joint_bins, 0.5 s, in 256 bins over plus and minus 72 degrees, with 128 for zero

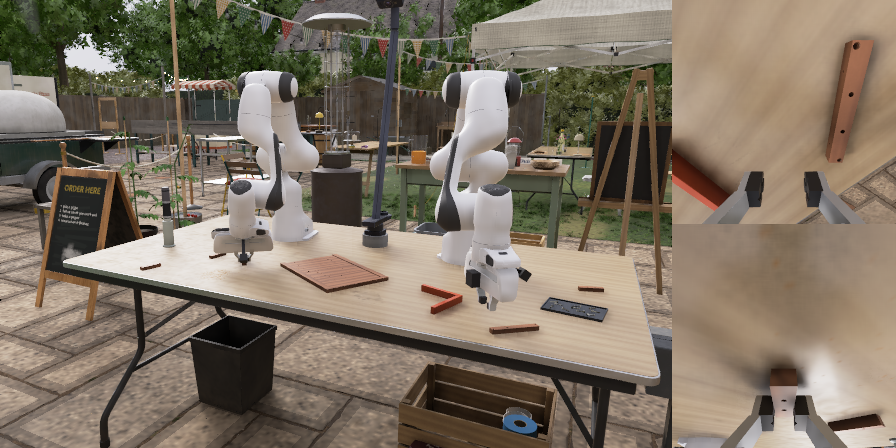R joints 14 21 -4 146 -14 31 -14, 431 -311 17, -28 -20 -94, 60 -80 0, 15. L joints -18 28 0 126 1 26 -71, 582 537 55, 0 0 -100, 79 61 0, 34. Camera 1811 738 511, -87 -44 -21, -45 89 0

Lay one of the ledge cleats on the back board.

130 119 130 131 129 134 128 0 128 128 128 128 128 128 128 107
